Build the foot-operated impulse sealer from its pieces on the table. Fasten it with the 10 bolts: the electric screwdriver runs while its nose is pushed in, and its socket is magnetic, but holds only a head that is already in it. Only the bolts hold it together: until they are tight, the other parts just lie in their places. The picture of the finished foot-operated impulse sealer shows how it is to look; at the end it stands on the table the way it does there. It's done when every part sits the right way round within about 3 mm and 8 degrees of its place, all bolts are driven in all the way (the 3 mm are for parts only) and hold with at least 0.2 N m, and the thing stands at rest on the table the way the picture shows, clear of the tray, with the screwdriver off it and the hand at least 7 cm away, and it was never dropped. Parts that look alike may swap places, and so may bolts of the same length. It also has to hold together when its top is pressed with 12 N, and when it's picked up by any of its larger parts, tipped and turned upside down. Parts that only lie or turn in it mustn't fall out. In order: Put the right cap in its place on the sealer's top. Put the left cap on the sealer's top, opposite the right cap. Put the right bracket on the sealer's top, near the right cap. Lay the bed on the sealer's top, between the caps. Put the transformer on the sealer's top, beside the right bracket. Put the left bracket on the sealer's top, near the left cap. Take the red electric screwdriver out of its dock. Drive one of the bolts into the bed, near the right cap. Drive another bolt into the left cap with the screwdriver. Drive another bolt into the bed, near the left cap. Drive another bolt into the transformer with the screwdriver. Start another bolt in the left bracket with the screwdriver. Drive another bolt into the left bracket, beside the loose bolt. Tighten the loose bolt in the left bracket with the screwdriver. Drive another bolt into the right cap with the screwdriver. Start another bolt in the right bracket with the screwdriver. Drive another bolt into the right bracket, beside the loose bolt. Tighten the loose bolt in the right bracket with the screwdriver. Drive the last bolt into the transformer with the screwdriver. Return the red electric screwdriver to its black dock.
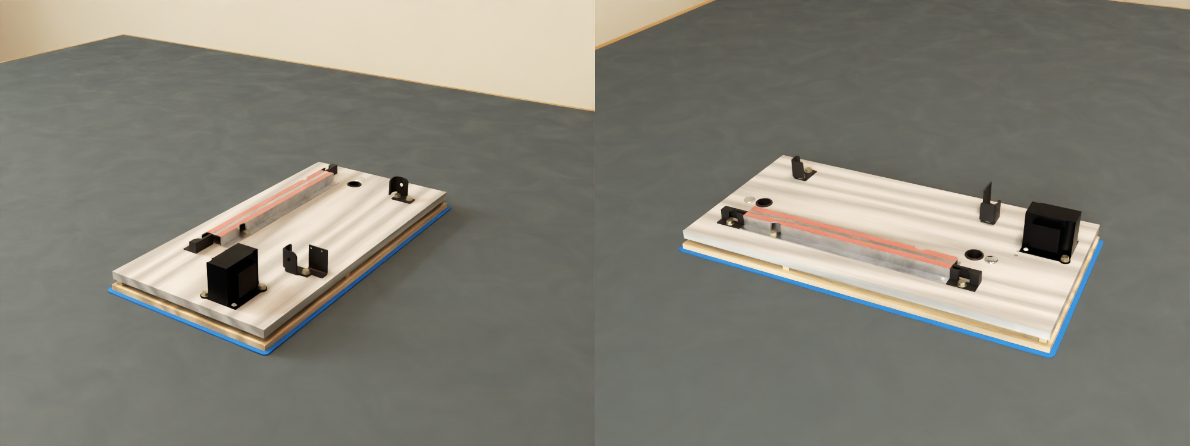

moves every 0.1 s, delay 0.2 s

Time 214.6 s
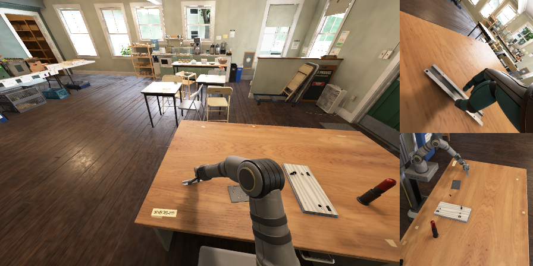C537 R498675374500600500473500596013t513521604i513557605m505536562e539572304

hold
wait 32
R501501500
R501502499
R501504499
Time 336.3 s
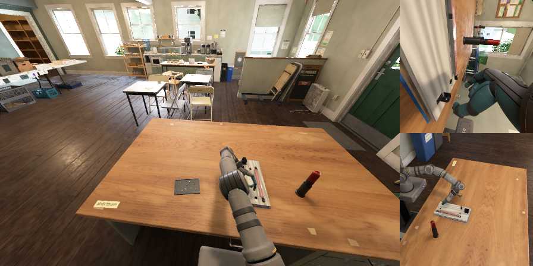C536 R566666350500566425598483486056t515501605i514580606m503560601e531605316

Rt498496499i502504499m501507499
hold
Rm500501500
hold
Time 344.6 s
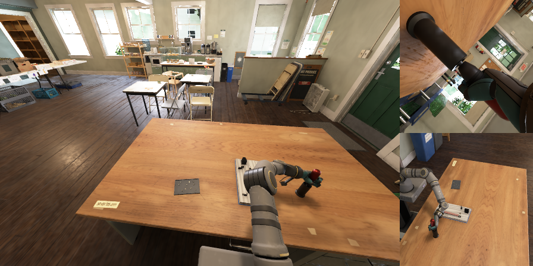C536 R651646342562511422578508563000t529553586i517531564m505530563e551598316

R498443498m500508481
R498446498t498510493i500506480m500508480
R497454498
R497466499t498511492
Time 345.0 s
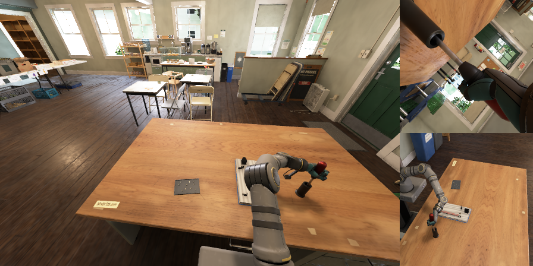C536 R651630342562511422578508562000t529553587i517531564m504530563e550589313

Ri501506479m501508480
hold
R500496500m501508479
Rt498511492
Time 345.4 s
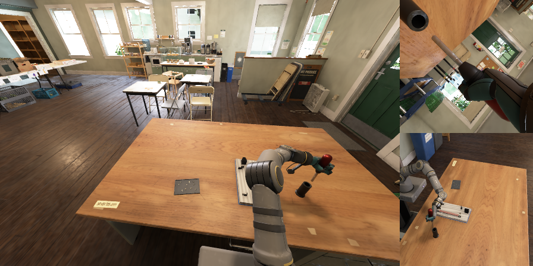C536 R650622342561511422578508562000t529554586i517530563m505529562e549585311

hold
Rt498512491
Ri501506479
Ri501506478
hold
Rm500509479
hold
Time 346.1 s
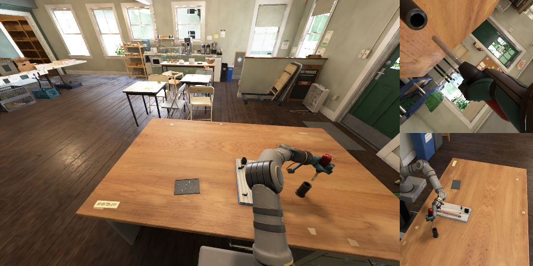C536 R650622342561511422578508562000t529554586i517530563m505529562e549585311

R500499500501500501500t498512491
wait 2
Rt498512492
Ri500507478
hold
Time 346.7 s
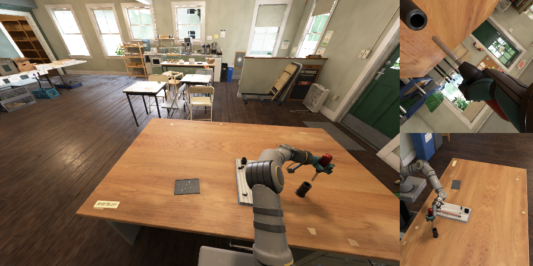C536 R650622342561512422578508562000t529554586i516530563m504529561e549584310

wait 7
Rm501509479
Rt498511491
hold
Ri501506478
hold
Rt498511493
hold
Rt498510494
hold
hold
hold
Rm500509479
hold
hold
hold
hold
hold
Rt497510494
hold
hold
hold
hold
Rt498511493
hold
hold
hold
hold
Rt499511492
hold
hold
R499499499500499501500
R493497499499498504500
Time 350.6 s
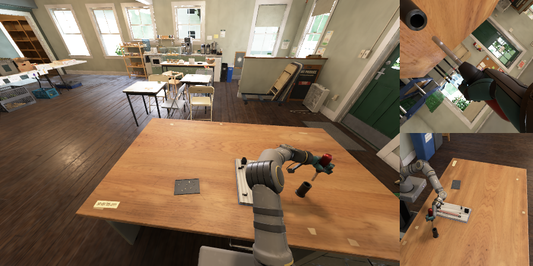C536 R650622342561512422578508562000t530554587i516530563m504528561e549584310

R485496499498496508500
R475496499497494514500
R465495500495492520500
R455496499494490525500m501509479
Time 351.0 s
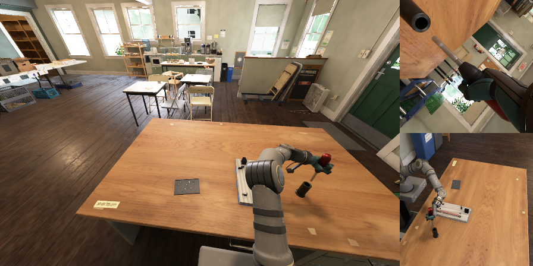C536 R647621342563514424575513565000t530554586i516530563m504528561e547581308

R447496500492488530500t498510493
R443497499491487532500
R441497499491486534500
R440498499491486534500t497510493
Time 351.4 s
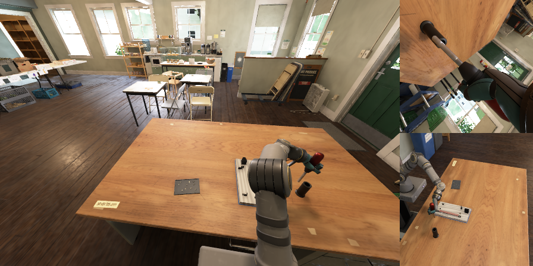C536 R633621342566526429561537570000t530554586i517530563m505528561e544568298

R440499499491486535500
R440500499491486535500
R440500500491486535500t498510494
R440501500491486535500
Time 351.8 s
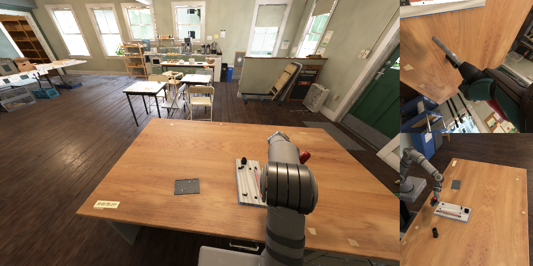C536 R613621342564543436530563572000t529554586i516530563m505528561e545560287

R441502500491486535500
R441503499490486535500
R441505499490486535500m500510480
R440506500490486536500
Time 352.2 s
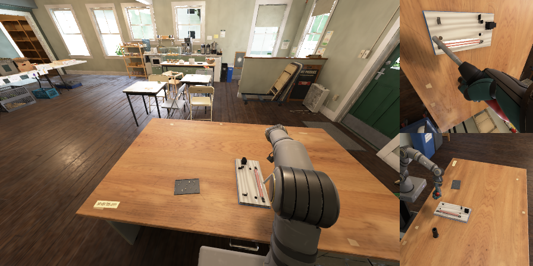C536 R598622342557556440500573568000t529554587i516529563m505528561e547558282

R440507501491486536500
R441508501491486536500
R442509501491486535500
R442510501491486535500
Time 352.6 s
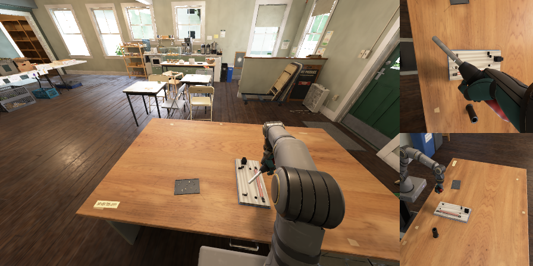C536 R579625341544568441465574558000t529554587i516529563m505528561e548558283

R443511500490486535500
R443512500490486535500
R443514500490486536500
R443515501490486536500m500510481
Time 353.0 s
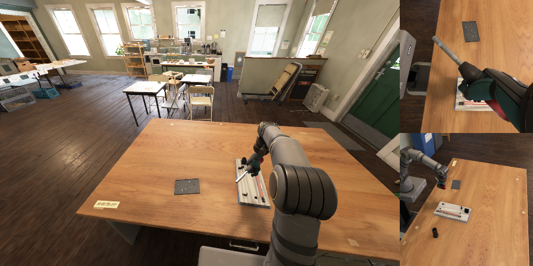C536 R562629341528574439434561543000t529554587i516529563m505528561e549561287

R445515501491487534500t499510493
R451515501492488530500
R459513501493490526500
R468511501495493520500i501507479
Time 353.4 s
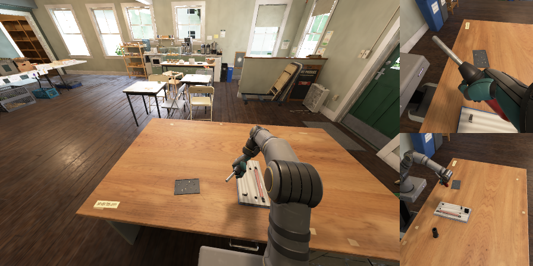C536 R545633341512574434412538527000t530554586i516529562m504527561e550566294

R476509501496495515500
R484506500497497510500
R490504500498498507500m500510482
hold
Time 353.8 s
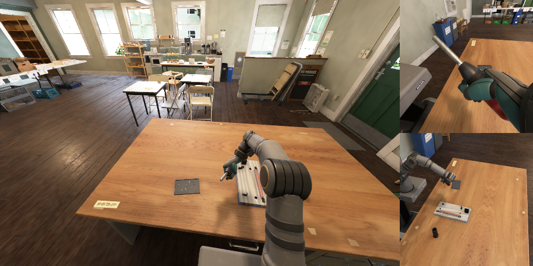C536 R536636341504572431405523519000t530554586i516529562m504527560e551570299

hold
hold
hold
hold
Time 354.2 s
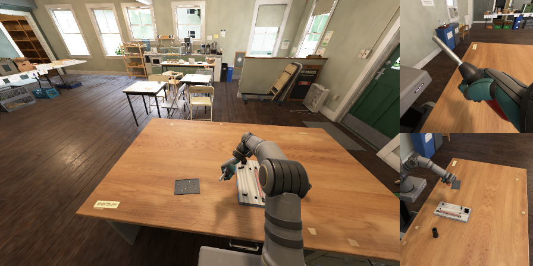C536 R535637341502571430404520518000t530554586i517529562m505528561e551571300

hold
hold
Rm501511483
hold
hold
hold
hold
hold
hold
Rm500511483
Rt498509494
hold
hold
hold
hold
hold
hold
Ri500507479
hold
Rm500511484
hold
hold
hold
Ri501507479
hold
hold
hold
hold
hold
hold
hold
hold
hold
hold
hold
hold
Rt499509494
hold
hold
hold
hold
hold
Rt498509494
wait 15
Rt497509494
hold
hold
hold
Rt498509494
Rm499511483
hold
hold
hold
Rm500511484
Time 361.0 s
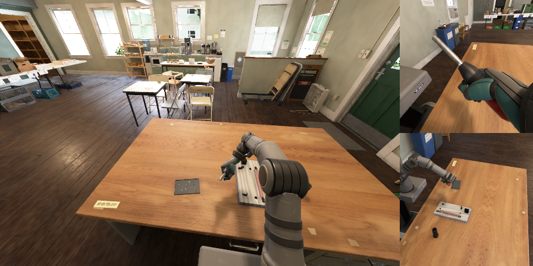C536 R535637341502571430404520518000t530554586i516529562m505528561e551571300

hold
hold
Rt499509494m501511483
hold
hold
hold
Ri501507479
hold
hold
hold
hold
Rt498509494
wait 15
Rt497509494m500511484
hold
hold
B500503500
Rt498509494 B500512500
B500526500
B500540500
B500552500
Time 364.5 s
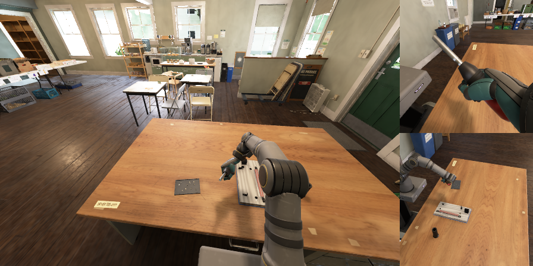C536 R533637342501572430404520518000t530555586i516529562m505528561e547571300

B500560500
R499499500 B500566500
B500568500
B500566500
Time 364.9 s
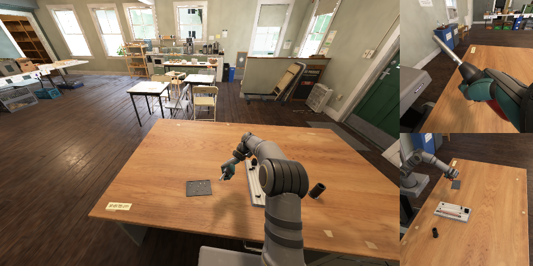C537 R528637340502572430404520518000t530555586i516529562m505528561e541570299

B500561500
B500553500
B500542500
Rt499509494 B500529500
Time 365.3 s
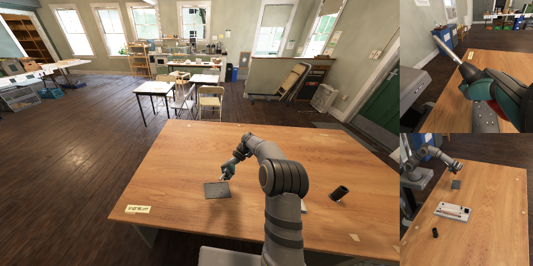C536 R525633342502571430404520518000t530555586i516529562m505528561e540567300

B500514500
hold
hold
hold
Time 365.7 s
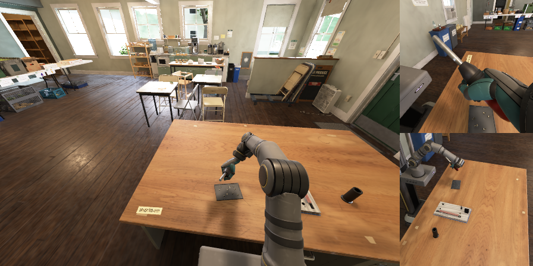C536 R535635343502571430404520518000t530555586i516529562m505528561e553569301

Rm499510483
hold
hold
Rt498509494
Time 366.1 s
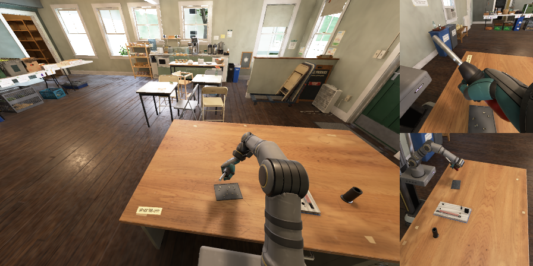C536 R535635343502571430404520518000t531555586i516529562m504528561e552569301

hold
Rm500511483
hold
hold
Rm501511483
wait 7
Rt497509494
hold
hold
hold
hold
hold
hold
Rt498509494
hold
R500499500499501500500m500511483
R500500500497504498500
R500501499494508496500
R500502498490512494500
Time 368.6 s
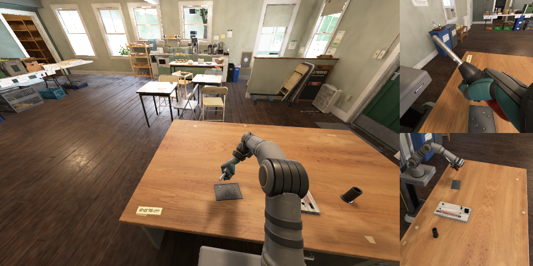C536 R535635343501571430404520518000t530555586i516529562m505528561e552569302

R500504497487516492500
R500506496483521491500
R500508495480525489500
R500509494478527488500
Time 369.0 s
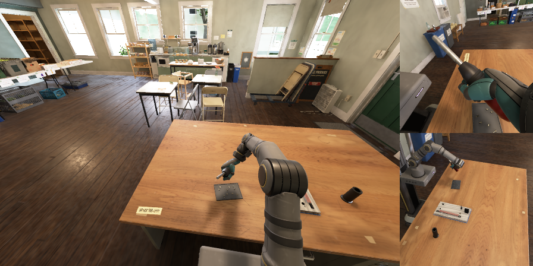C536 R535636342497564423408528527000t530555586i516529562m505528561e552570302

R499510494477528487500t499509494
R500511494477528487500
R500512494477528487500
R500513493477528487500
